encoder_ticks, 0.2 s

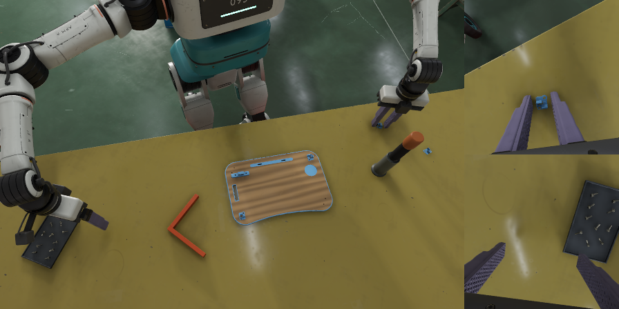R joints 79 78 -81 74 -91 87 31, 433 -578 73, 0 1 -100, -58 -82 -1, 118. L joints 99 64 -119 92 -86 69 -4, 462 406 12, 0 0 -100, 51 86 0, 31. Torso joints 297. Base. Camera 764 -274 871, -40 17 -90, 38 92 0
2943,2933,1124,2889,1009,3040,2405,118,3177,2776,692,3091,1066,2835,1997,31,297,0,0,2048

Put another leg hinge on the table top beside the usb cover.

2944,2912,1124,2757,1006,3038,2322,118,3169,2773,690,3087,1064,2825,1998,31,301,0,0,2048
